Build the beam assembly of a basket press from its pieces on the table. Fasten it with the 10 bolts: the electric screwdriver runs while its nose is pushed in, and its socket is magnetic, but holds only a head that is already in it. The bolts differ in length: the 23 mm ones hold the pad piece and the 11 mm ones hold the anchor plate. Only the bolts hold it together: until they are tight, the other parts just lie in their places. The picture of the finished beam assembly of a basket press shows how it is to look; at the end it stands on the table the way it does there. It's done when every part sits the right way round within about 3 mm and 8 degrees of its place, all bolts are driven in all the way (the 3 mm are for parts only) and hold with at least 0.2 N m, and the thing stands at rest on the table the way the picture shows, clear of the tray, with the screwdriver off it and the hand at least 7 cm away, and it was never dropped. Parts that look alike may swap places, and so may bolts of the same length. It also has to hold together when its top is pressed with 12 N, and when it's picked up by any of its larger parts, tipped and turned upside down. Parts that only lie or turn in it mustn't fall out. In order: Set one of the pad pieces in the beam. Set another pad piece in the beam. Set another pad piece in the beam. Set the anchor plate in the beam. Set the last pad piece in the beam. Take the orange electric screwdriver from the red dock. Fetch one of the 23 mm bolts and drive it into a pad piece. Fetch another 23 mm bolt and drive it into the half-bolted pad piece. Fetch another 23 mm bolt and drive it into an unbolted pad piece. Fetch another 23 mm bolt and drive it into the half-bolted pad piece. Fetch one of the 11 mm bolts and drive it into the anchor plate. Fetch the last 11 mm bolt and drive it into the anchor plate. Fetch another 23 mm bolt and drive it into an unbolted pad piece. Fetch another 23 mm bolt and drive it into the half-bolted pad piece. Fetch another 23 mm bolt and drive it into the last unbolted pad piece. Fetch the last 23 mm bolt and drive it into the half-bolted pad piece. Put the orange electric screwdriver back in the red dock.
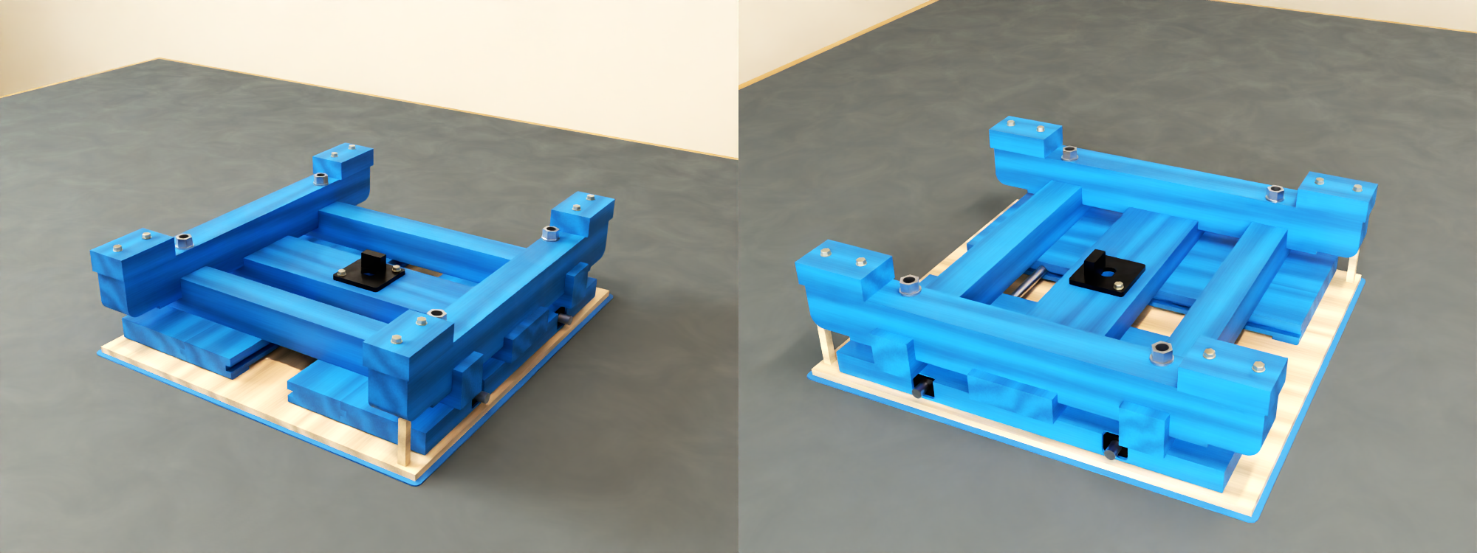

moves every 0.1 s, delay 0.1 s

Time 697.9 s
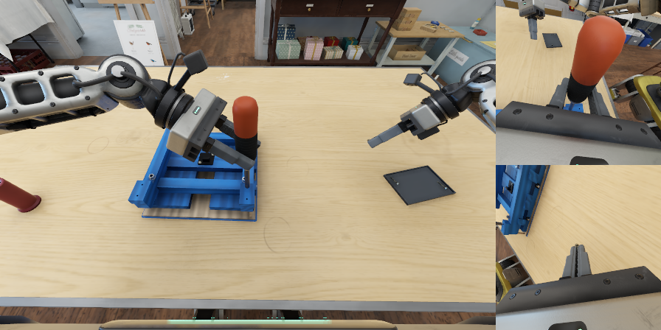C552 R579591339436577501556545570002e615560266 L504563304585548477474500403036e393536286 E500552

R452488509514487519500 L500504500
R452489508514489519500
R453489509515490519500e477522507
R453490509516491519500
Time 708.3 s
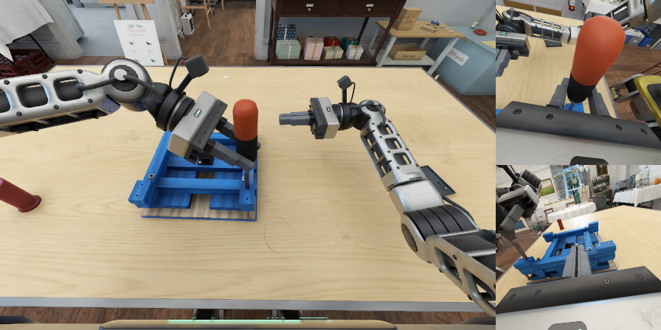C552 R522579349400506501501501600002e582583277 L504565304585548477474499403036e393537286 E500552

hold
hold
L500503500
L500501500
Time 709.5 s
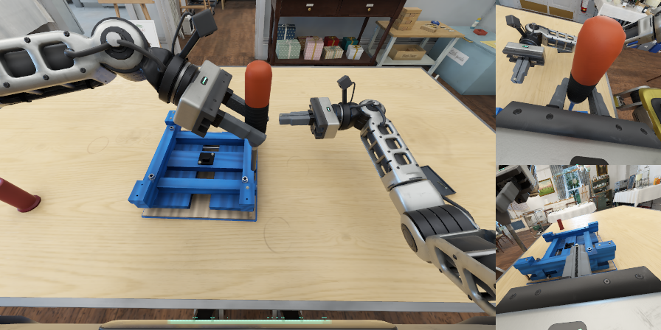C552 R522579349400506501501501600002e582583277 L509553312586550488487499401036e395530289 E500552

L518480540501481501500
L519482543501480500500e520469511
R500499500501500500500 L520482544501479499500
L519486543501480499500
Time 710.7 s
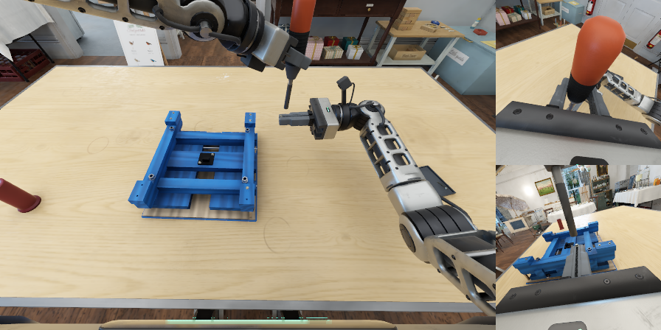C552 R521580349400506501501500600002e582583277 L528544352577548542548499413036e424497297 E500552

L500500500
hold
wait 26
L499500499
L497502499
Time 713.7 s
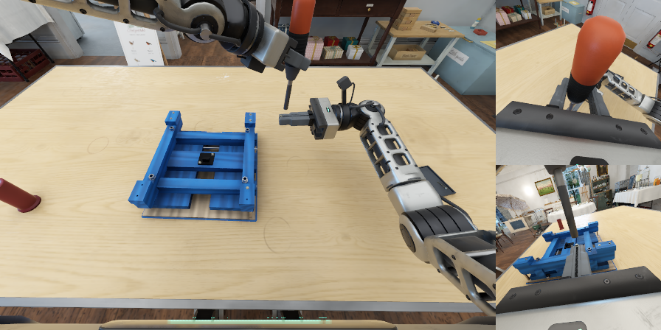C552 R521580349400506501501500600002e582583277 L528544352577548542548499412036e424497298 E500552

L496505499e494507502
L495508499
L494508499e493512502
L497506498
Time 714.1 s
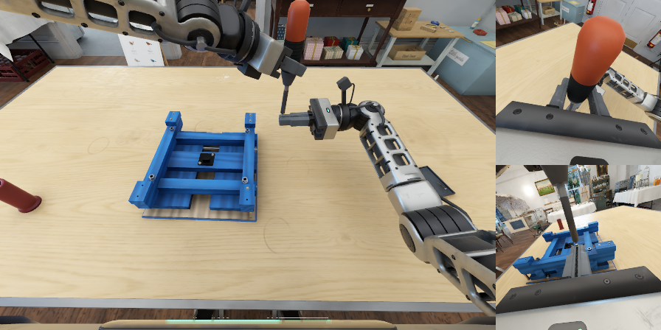C552 R521580349400506501501500600002e582583277 L526548352577548542548499413036e422499298 E500552

R500499500 L499503499
L500501500
L499501500
hold
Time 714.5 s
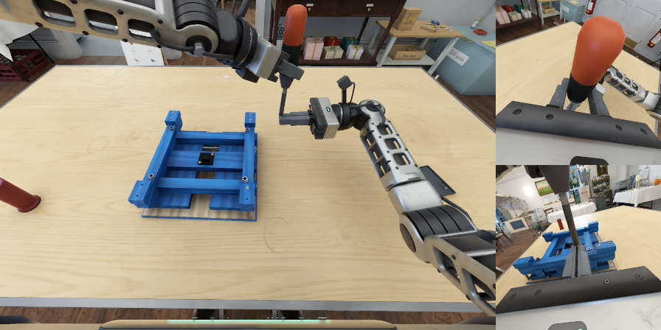C552 R521580349400506501501500600002e582583277 L525549352577548542548499412036e421502299 E500552

L499500499
L499501498500500501500
L500501498
R501499500 L501501498
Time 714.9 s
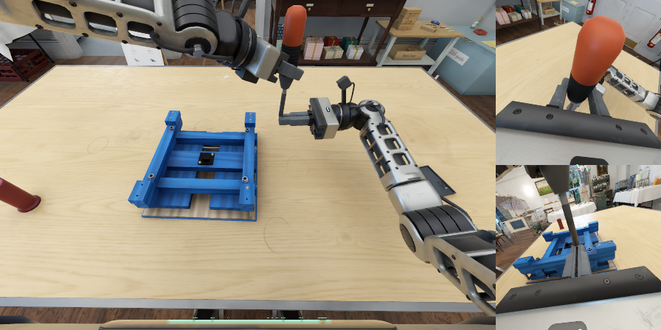C552 R521580349400507501501500600002e582583277 L525549351577548542548500412036e420502299 E500552

L502501498
L502501499
L501501500
L500501500
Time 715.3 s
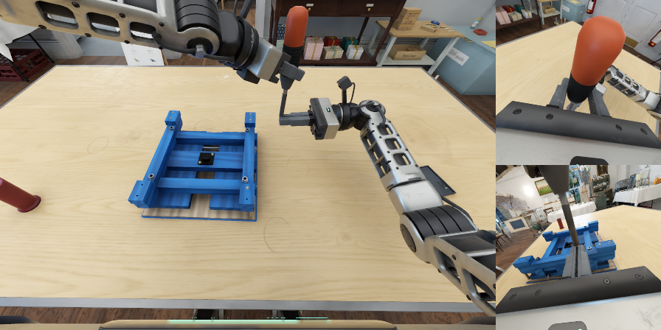C552 R522580349400507501501500600002e582583277 L526549351576549542548500413036e421502299 E500552

L499502501
L499502500
L499503499
L499504499
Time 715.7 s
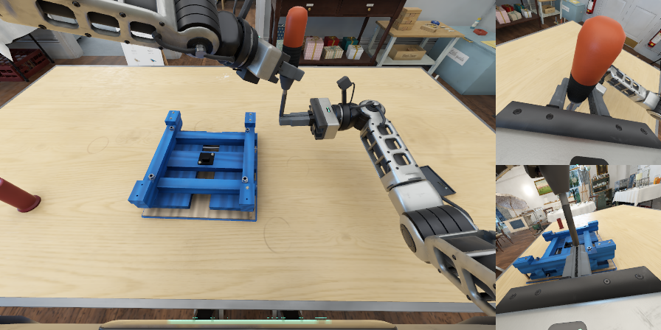C552 R522580349400507501501500600002e582583277 L526550351577549542548500413036e421502299 E500552

L500505499
hold
hold
hold
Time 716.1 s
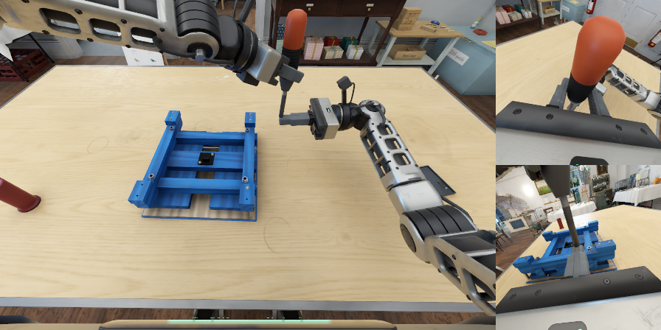C552 R522580349400507501501500600000e582583277 L526550351577548542548500413036e420503299 E500552

hold
L499500499
L499498499
hold
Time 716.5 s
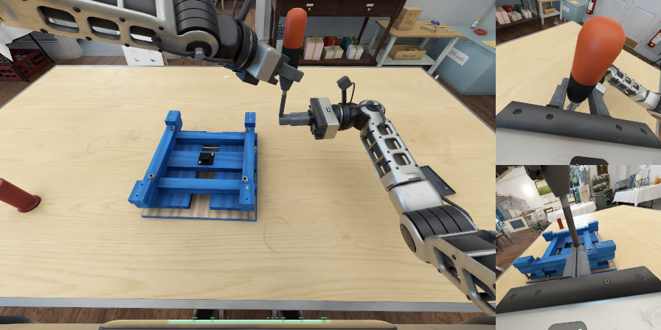C552 R521580349400507501501500600001e582583277 L525550351577548542548500413036e420503299 E500552

hold
hold
hold
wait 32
R500499500500500501514
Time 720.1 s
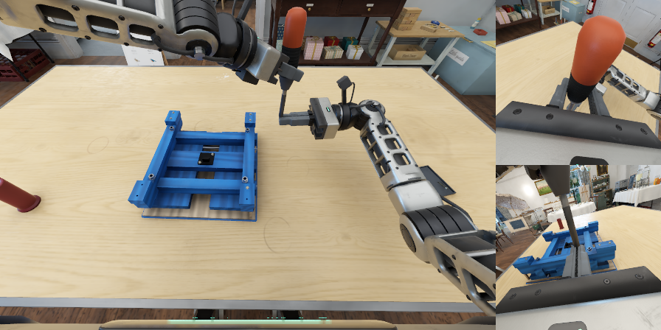C552 R521580349400507501501500600002e582583277 L525550351577548542548499413036e420503299 E500552

R500499500500500501510
L500497499
L500496499
hold
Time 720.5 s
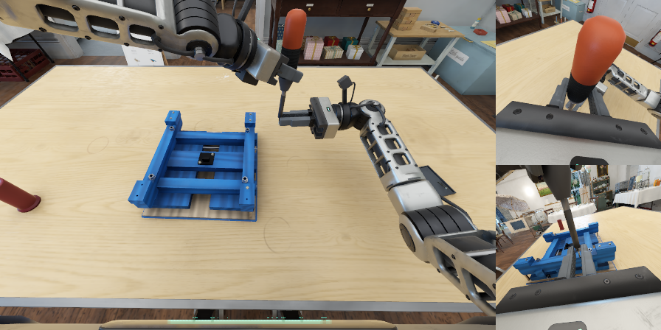C552 R521579349400506501501500600012e582583277 L525550351576549542548500413036e420503299 E500552

R503501499
R506501499
R510500499499500499500 L500498498
R514499499498500499500 L499496496500501500500
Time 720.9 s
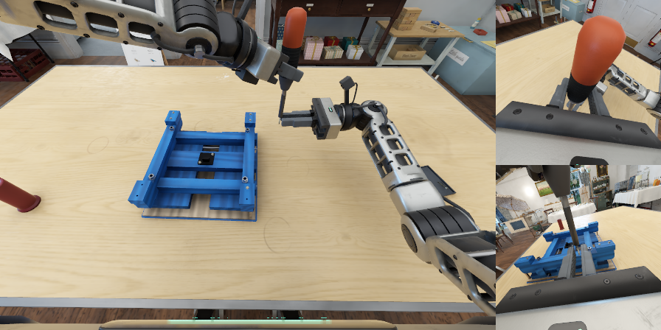C552 R523580349400506501501500600012e582583277 L525550351576549542548499413036e420502299 E500552

R519499498494500498500 L497494491500505500500
R523500498489501496500 L495494484500509501500
R524501496483503494500 L492493475500513502500
R525502495478504492504 L488493467499517502500
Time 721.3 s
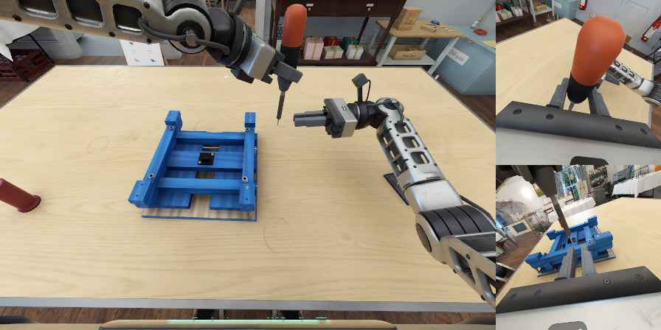C552 R532579348401511502503513599012e587581276 L524548346579550534540500408036e418501297 E500552

R525502494474505491500 L485494460499521501500
R525502493470507490497 L483498455500524501500
R525503492469508489500 L482501451500526501500
R525504492469510489500 L482502449499526500500
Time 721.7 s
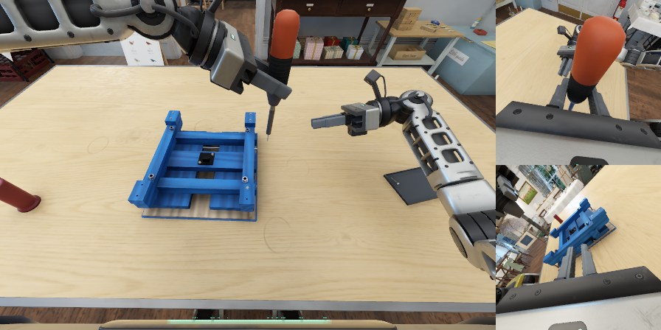C552 R544581345404527503517551584013e597577273 L517546327585553507508500400036e405516295 E500552

R525504492469512489500 L483504451499525498500
R525504492469513489500 L484506454499523498500e489519493
R525504492470514489500e515487493 L486508461499520498500
R526504491471515489504 L488510469499516498500
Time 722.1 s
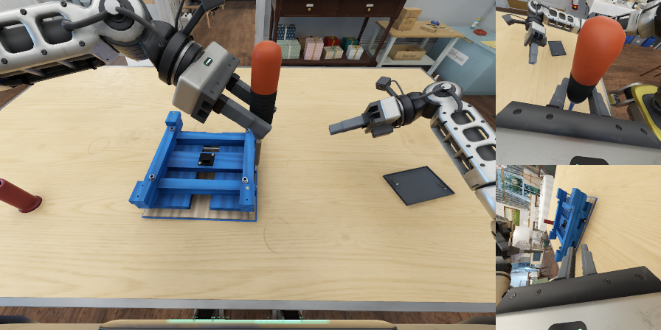C552 R554583343410544503540579547013e606570271 L509548308583551477474499404036e398527291 E500552

R526506491472517490500 L491512478499512499500
R526505493473518489500 L494511487499507499500e498505498
R526506493473519489500 L497510493500504500500
R526505493474521490500 L499508498
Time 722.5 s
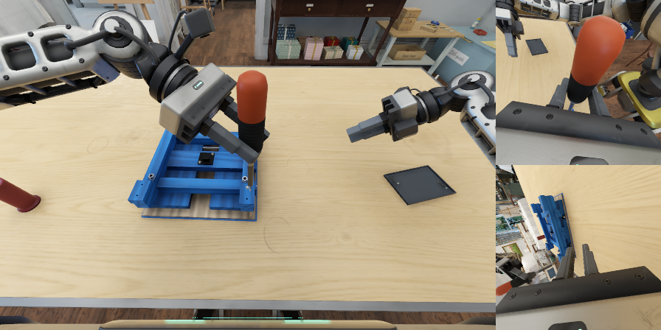C552 R566585338420560504560580498017e613564265 L506553299579548463458499409036e396532290 E500552

R526505492475522490500 L500506499500500500500
R526506491476523489503 L500504500
R526506492477524489500 L499502500
R526506493479525489496
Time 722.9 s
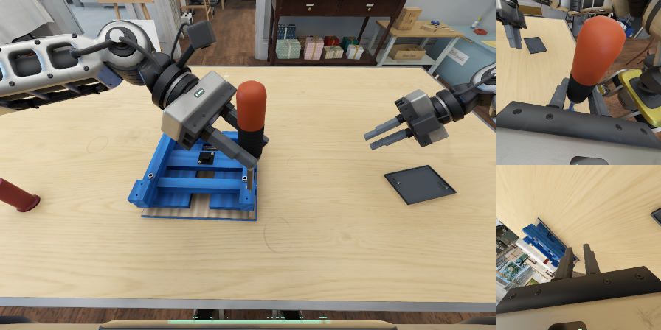C552 R578587335433574504562559449020e619557261 L506555298579549463457499410036e396532289 E500552

R526507493480526489500
R526507492481527490500
R526507492482528490500
R527507492483529489500
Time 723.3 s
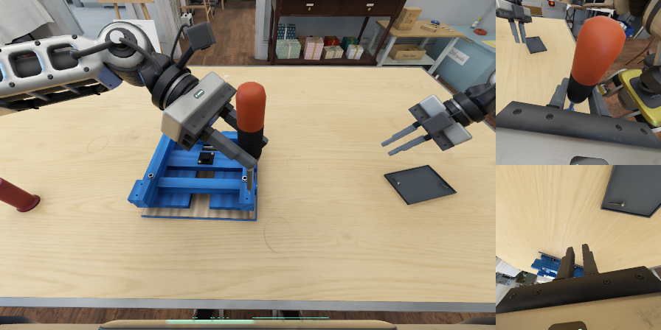C552 R590590331448585505540530413016e623552258 L506555298579549463457499410036e396532289 E500552

R527506493485529489500
R527507493487530489500
R527507493488531490500
R528507492489531490504
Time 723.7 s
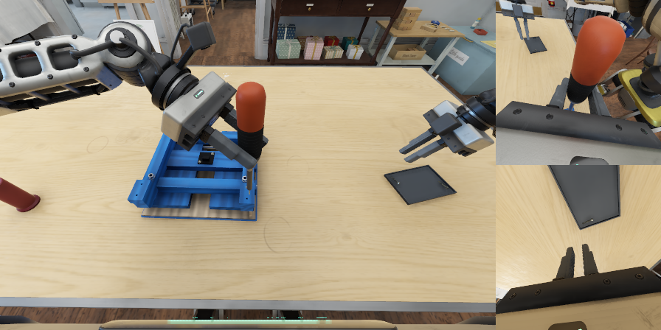C552 R602593328465594505499505400016e625547254 L506555298579549463457499410036e396532289 E500552

R528508492490531489500
R527508492492532489500
R527507492494533490497
R528507493495533490500
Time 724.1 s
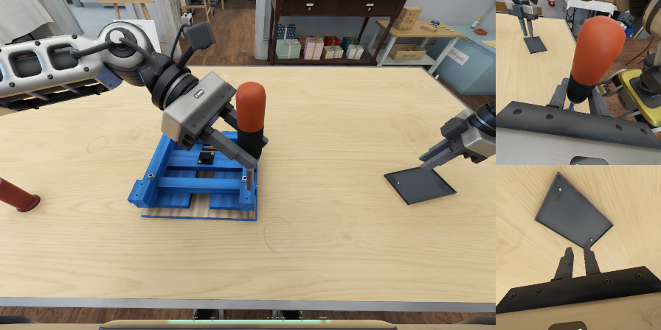C552 R615596325483598505451496413020e627544250 L506555298579549463457499410036e396532289 E500552

R528508493496532489500
R526509493498532489500
R523510493499528491500
R519511494500523493500
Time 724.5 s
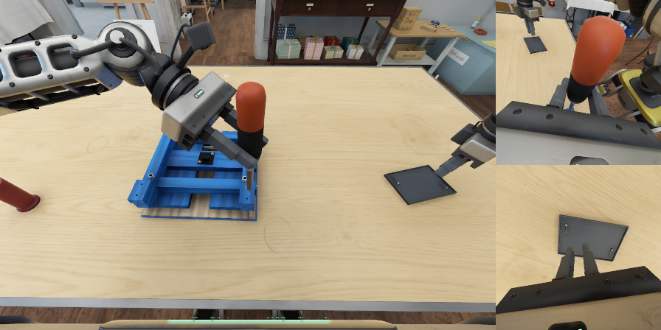C552 R627600321501600504416503446017e628541247 L506555298579549463457499410036e396532289 E500552

R514511496500518494500
R510511496500512496500
R506510498501507498500
R503509498
